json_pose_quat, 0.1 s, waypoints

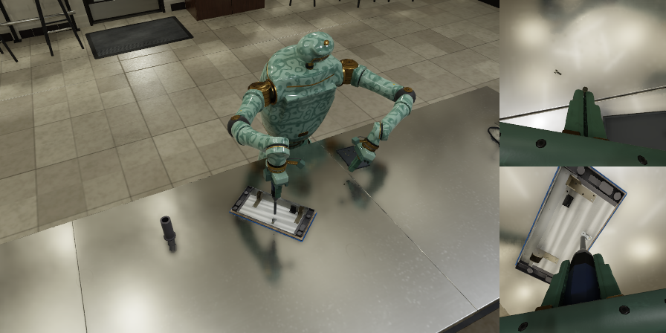R 645 -417 183, 0 0 -100, 99 -13 0, 30. L 556 12 46, -5 -49 -87, -92 37 -16, 2. Base. Camera 1472 -873 1192, -67 29 -68, 41 91 -2
{"right": {"position": [0.645, -0.417, 0.183], "rotation": [0.001, -0.753, -0.658, 0.000], "gripper": 0.030}, "left": {"position": [0.556, 0.012, 0.046], "rotation": [0.162, 0.523, -0.812, 0.200], "gripper": 0.002}, "base": [0.000, 0.000, 0.000]}

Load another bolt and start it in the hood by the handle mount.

{"right": {"position": [0.645, -0.416, 0.183], "rotation": [0.003, -0.753, -0.658, -0.001], "gripper": 0.000}, "left": {"position": [0.574, -0.013, 0.049], "rotation": [0.207, 0.675, -0.656, 0.267], "gripper": 0.000}}
